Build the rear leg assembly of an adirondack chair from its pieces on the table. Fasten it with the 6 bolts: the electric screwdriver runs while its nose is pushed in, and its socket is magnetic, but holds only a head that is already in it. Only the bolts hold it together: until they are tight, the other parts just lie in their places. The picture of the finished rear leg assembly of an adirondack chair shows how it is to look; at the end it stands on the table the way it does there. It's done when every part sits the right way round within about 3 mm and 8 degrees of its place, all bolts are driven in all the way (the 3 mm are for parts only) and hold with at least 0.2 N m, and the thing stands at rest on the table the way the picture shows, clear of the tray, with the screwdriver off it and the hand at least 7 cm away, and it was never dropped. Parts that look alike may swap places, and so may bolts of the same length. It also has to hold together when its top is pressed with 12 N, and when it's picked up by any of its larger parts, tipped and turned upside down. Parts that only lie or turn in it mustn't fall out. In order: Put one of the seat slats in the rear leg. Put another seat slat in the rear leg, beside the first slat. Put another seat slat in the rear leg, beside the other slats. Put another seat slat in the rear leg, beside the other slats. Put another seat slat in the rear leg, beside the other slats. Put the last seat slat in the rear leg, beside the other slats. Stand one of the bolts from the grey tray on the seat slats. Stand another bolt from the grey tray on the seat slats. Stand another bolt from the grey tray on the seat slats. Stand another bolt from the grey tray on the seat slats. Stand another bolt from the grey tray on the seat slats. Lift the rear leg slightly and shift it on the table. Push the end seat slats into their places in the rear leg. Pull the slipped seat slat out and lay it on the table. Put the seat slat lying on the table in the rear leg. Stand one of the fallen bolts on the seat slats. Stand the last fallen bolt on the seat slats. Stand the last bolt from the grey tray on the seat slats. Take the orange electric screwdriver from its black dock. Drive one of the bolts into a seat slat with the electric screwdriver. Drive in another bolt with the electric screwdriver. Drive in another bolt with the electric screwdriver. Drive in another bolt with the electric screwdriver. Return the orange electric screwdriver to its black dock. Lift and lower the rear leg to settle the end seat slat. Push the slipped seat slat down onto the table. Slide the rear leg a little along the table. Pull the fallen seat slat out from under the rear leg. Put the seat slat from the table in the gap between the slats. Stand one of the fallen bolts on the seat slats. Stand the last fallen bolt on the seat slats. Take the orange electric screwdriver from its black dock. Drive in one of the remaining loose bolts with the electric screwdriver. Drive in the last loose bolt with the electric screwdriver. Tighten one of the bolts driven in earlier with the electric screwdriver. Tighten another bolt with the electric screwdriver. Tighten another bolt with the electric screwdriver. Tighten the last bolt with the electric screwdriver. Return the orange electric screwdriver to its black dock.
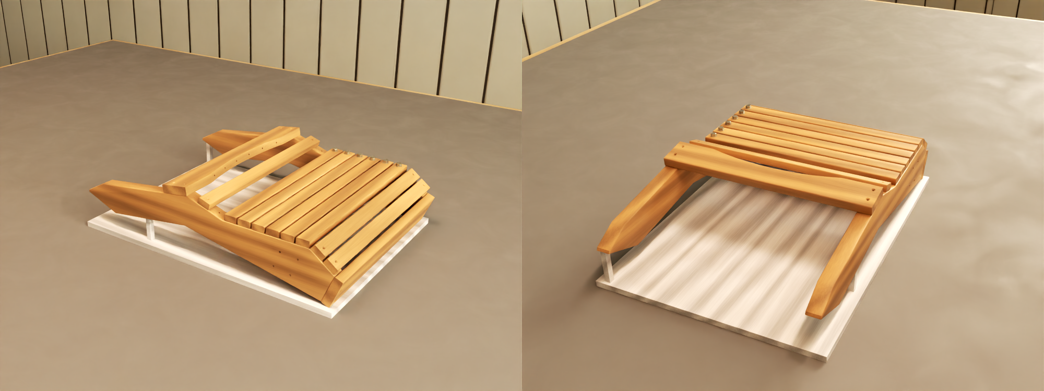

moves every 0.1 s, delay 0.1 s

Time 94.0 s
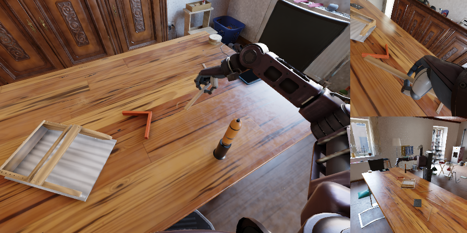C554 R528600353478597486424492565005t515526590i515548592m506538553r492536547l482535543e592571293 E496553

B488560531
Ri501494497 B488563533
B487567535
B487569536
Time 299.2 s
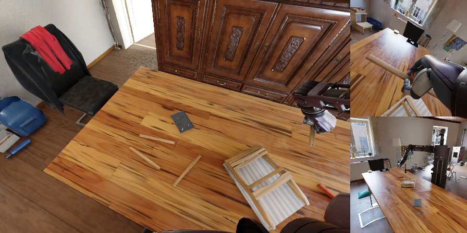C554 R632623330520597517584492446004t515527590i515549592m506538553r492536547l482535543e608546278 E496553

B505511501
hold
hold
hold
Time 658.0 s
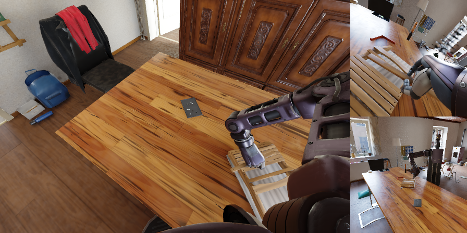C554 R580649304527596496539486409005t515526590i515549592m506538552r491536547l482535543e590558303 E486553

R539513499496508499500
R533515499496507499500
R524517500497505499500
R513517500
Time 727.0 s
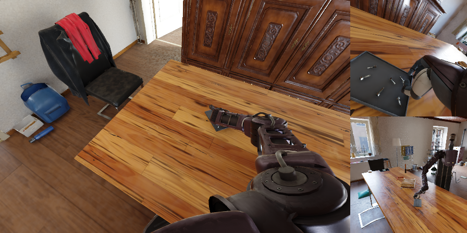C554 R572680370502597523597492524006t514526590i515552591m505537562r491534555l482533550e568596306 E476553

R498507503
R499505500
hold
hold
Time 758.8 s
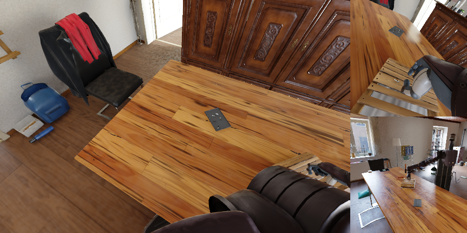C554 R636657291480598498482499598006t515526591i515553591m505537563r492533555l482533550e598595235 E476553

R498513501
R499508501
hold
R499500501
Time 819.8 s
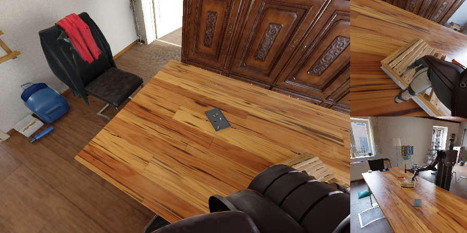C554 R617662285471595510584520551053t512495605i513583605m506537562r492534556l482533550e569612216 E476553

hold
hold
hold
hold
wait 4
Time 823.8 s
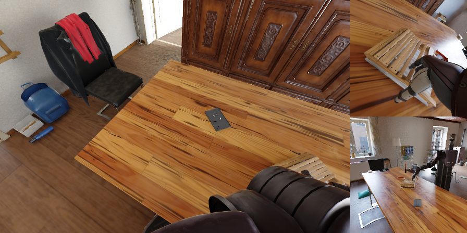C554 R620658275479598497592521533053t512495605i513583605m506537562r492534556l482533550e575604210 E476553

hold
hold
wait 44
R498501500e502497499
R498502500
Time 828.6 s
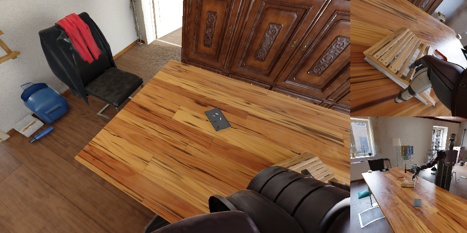C554 R620658275479598496592521533053t512495605i513583605m506537562r492534556l482533550e575604210 E476553

R498504500500500499500e505495498
R499506501e505495498
R499508501501500499500
R499508501
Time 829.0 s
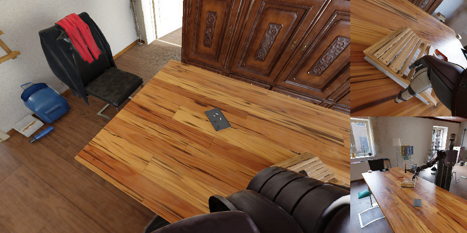C554 R619660275479598496592521533053t512495605i513583605m506537562r492534556l482533550e576603210 E476553

R498507500
R498505500
R498504500
R498503501
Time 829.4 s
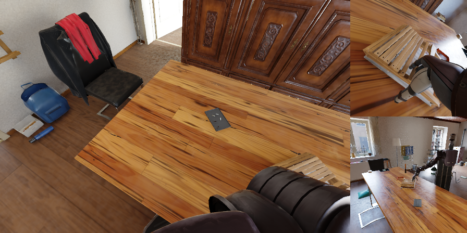C554 R619662275480598497592520533053t512495605i513583605m506537562r492534556l482533550e575604210 E476553

R498502502
hold
R499500503
hold
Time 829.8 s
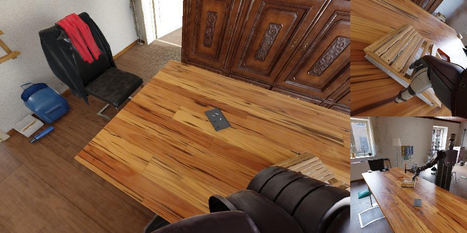C554 R619663275480598497592520533053t512495605i513583605m506537562r492534556l482533550e575604210 E476553

R498499503
R498499502
hold
hold
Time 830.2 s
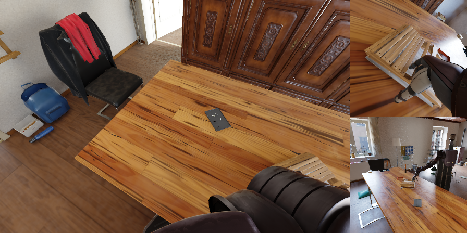C554 R619663276480598497592520533053t512495605i513583605m506537562r492534556l482533550e575605211 E476553

hold
hold
hold
hold
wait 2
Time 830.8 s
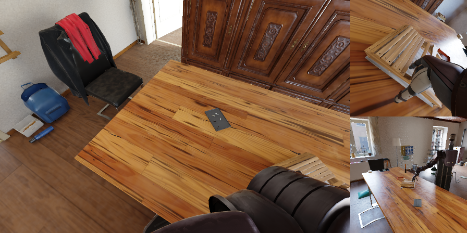C554 R619663276480598497592520533053t512495605i513583605m506537562r492534556l482533550e575605211 E476553

hold
hold
hold
hold
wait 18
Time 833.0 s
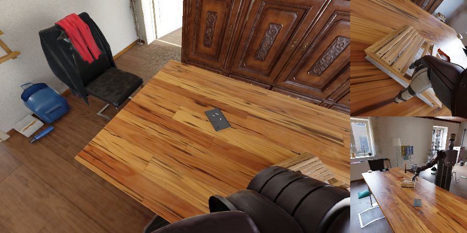C554 R619663276480598497592520533053t512495605i513583605m506537562r492534556l482533550e575605211 E476553

hold
hold
hold
hold
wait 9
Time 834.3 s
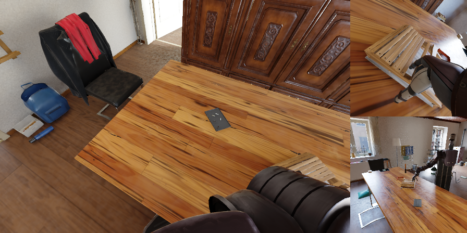C554 R619663276480598497592520533053t512495605i513583605m506537562r492534556l482533550e575605211 E476553

hold
hold
hold
hold
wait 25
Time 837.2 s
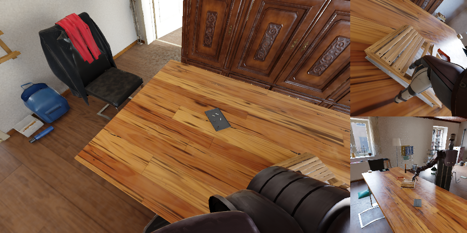C554 R619663276480598497592520533053t512495605i513583605m506537562r492534556l482533550e575605211 E476553

hold
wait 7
R499500501
hold
hold
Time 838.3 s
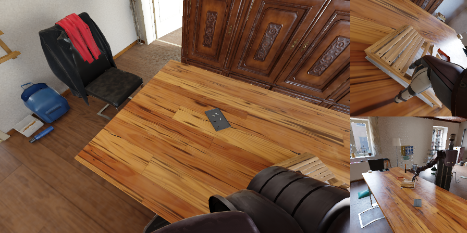C554 R619663276480598497592520533053t512495605i513583605m506537562r492534556l482533550e575605211 E476553

hold
R498499501
hold
hold
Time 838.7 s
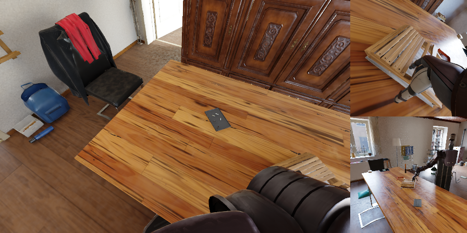C554 R619663276480598497592520533053t512495605i513583605m506537562r492534556l482533550e575605211 E476553

hold
hold
hold
hold
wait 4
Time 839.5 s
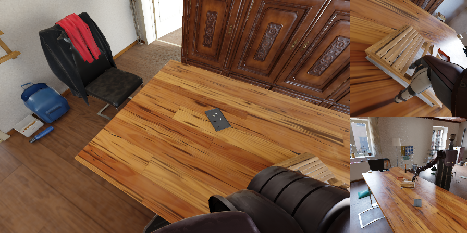C554 R619663276480598497592520533053t512495605i513583605m506537562r492534556l482533550e575605211 E476553

hold
hold
hold
hold
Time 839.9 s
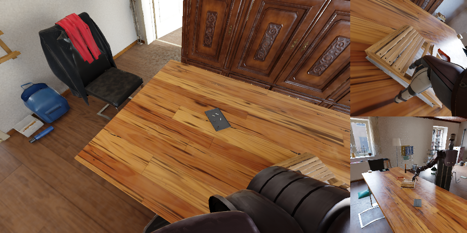C554 R619663276480598497592520533053t512495605i513583605m506537562r492534556l482533550e575605211 E476553

hold
hold
hold
hold
hold
hold
hold
hold
hold
hold
hold
hold
hold
hold
hold
hold
hold
hold
hold
hold
hold
hold
hold
hold
hold
hold
hold
hold
hold
hold
hold
hold
hold
R499500500
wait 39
R499499500
R499497499
R500495499
R499491499
R499488500
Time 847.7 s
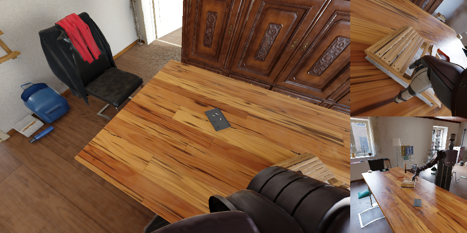C554 R619662276480598497592520533053t512495605i513583605m506537562r492534556l482533550e575604211 E476553

R498484501
R498482502
R499485501
R499490501
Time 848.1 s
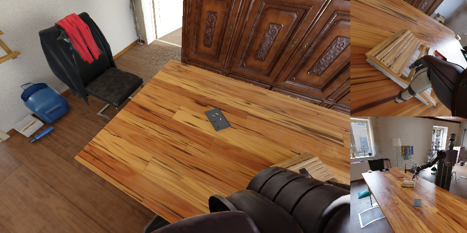C554 R619656276480598497592520533053t512495605i513583605m506537562r492534556l482533550e576602209 E476553

R499495500
hold
hold
hold
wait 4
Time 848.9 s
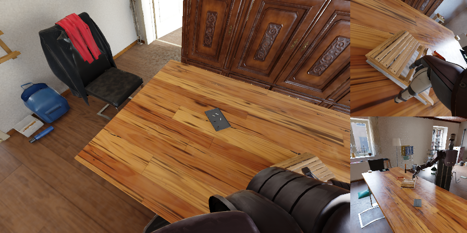C554 R619654276480598497592520533053t512495605i513583605m506537562r492534556l482533550e577601209 E476553

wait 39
R499498501
R499494501
R499493500
R499495500
hold
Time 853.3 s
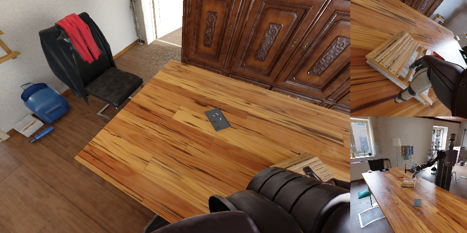C554 R619653276480598497592520533053t512495605i513583605m506537562r492534556l482533550e578601209 E476553

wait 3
R498499500
Re504500498
R499498500
Re506507498
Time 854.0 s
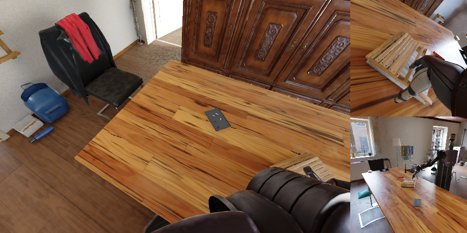C554 R619652276480598497592520533053t512495605i513583605m506537562r492534556l482533550e578600208 E476553

Re506510498
Re507514497
Re507512498
Re507513498
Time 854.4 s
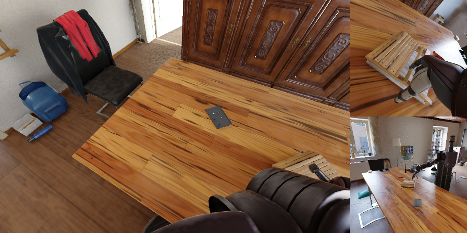C554 R619646276480598497592520533053t512495605i513583605m506537562r492534556l482533550e580597207 E476553

Re508511498
Re511506496
R499500501e513500496
hold
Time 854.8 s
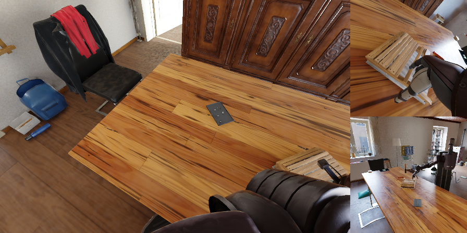C554 R619637276480598497592520533053t512495605i513583605m506537562r492534556l482533550e583593206 E476553

R499500501e509498497
R498500500
hold
hold
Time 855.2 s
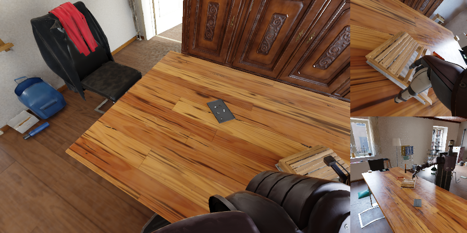C554 R619632276480598497592520533053t512495605i513583605m506537562r492534556l482533550e587587205 E476553

hold
hold
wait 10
Rt501503499i500496498
R498500502t501507496i500489490
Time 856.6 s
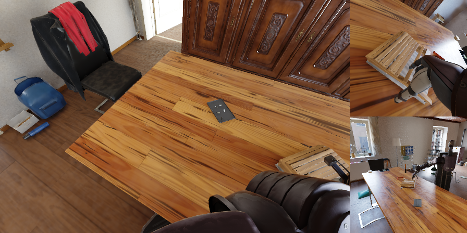C554 R619632276480598497592520533053t512495605i513583605m506537562r492534556l482533550e587587205 E476553

R497500505500499499500t500510489i500487486
R494501512501498499500t499511486i500490488e507501506
R490502521501496499500t500510489i501491494
R486504530502494499500t501510495i501490499e513505518
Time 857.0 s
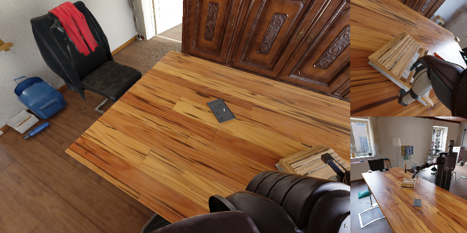C554 R618632279480598498592519535033t513508594i513568592m506537562r492534556l482533550e587587206 E476553

R483505538502493499500t501511498i501488500
R480506542503492499500t501512499i501489500e515507529
R479506544503492499500i501495500
R478506544503492498500t501506500i501496500e515504533
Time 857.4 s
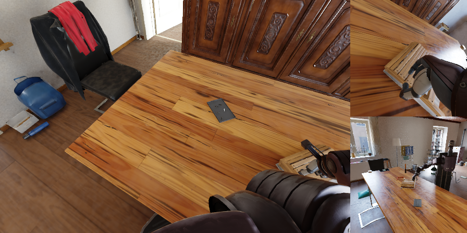C554 R611634293482598499588517544013t514520590i514555592m506537562r492534556l482533550e593589214 E476553

R478506544503492499500t500504500i500498500e519497535
R479507544503491499500t500497500i501496499
R480507544503491499500t500506496i502488494m500500498r500500498l500500498e512502538
R480506544504492499500t502515492i504482489m500500497l501500498e509503538
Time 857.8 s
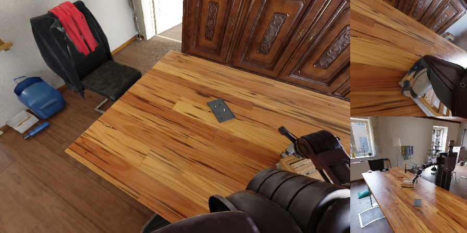C554 R603637310483599500583514554008t514524590i515551591m506537562r492534556l482533550e599590228 E476553

R479505543504492499500t502518491i503484490r500500497e513494540
R478505544503492499500t500497503i498510505m499500502r500500501l500500501
R478505544503492499500t500495503e506497543
R479505544503492500500t500494504
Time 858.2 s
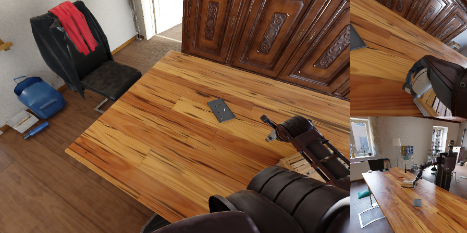C554 R596639327485599502577510563000t515532588i516544588m505537561r492534554l482533549e603589244 E476553

R479506544504491500500m500500501
R479506543504491500500
R479505543504491499500
R479504543503492500500
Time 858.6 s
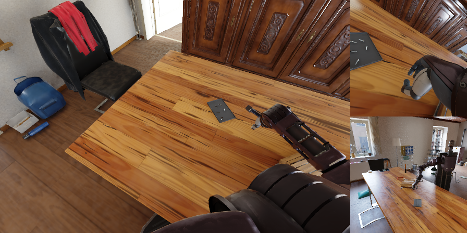C554 R588642344485599505569507572006t515527590i515552592m505537562r492534555l482533550e603590260 E476553

R479504543503492500500
R479505543504492500500
R479506543504492500500
R479506543504491501500
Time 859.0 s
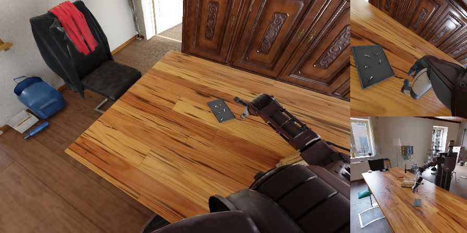C554 R581644360485599507561503579006t515526591i515552592m505537563r492534555l482533550e598592274 E476553

R479506543503491501500
R480506542503492501500
R480507541504492500500
R482509535504493500500
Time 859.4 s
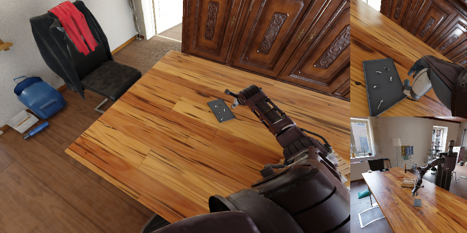C554 R574646377483598509552501586006t515526591i515552592m505537563r492534555l482533550e588596287 E476553

R485513527503494500500
R490518516
R493521507501498500500
R495520502
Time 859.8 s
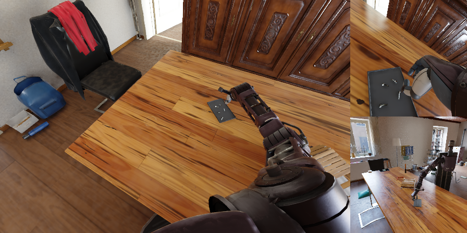C554 R569652387482598511546499589006t515526591i515552592m505537563r492534555l482533550e578598296 E476553

R497515500
hold
R498502499
R498500499
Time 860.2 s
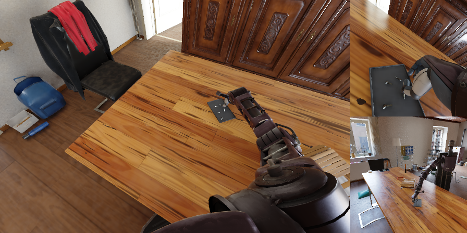C554 R569657387482598511545498589006t515526591i515552592m505537563r492534555l482533550e574600297 E476553

hold
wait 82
R498501500
R496503501
R492505502
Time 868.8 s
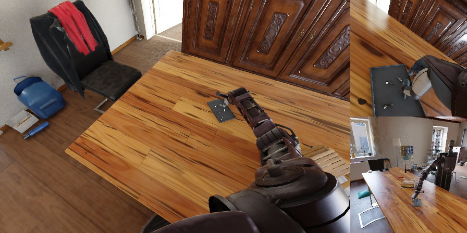C554 R568658388482598511545498589006t515526591i515552592m505537563r492534555l482533550e574601297 E476553

R490507502
R491508502
R494508500
R497505499
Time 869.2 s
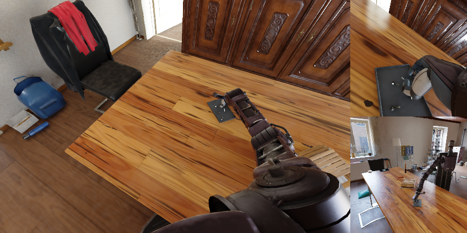C554 R565660389482598511545498589006t515526591i515552592m505537563r492534555l482533550e571602299 E476553

R499503499
hold
hold
hold
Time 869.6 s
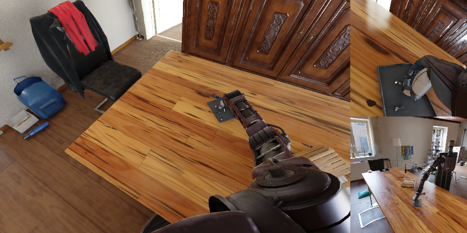C554 R564662389482598511545498589006t515526591i515552592m505537563r492534555l482533550e569602299 E476553

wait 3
R500500499
R500501499
hold
R499501500
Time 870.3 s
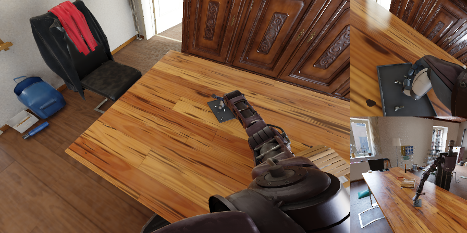C554 R565663389482598511545498589006t515526591i515552592m505537563r492534555l482533550e569602299 E476553

R499501500
R499499499
R499499499
Rt499500500
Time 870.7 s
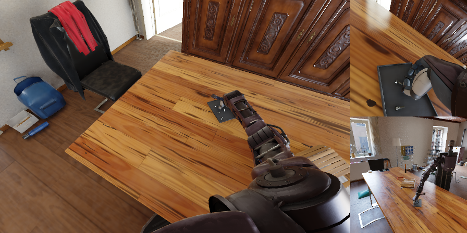C554 R565663389482598511545498589006t515527590i515552592m505537563r492534555l482533550e569602299 E476553

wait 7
R499500499t500502500i500497500
R499501499t501502499i501498499m500500499
Rt501504498i501495498m500500497r500500498l500501498
Rt501504498i501496498l501500498
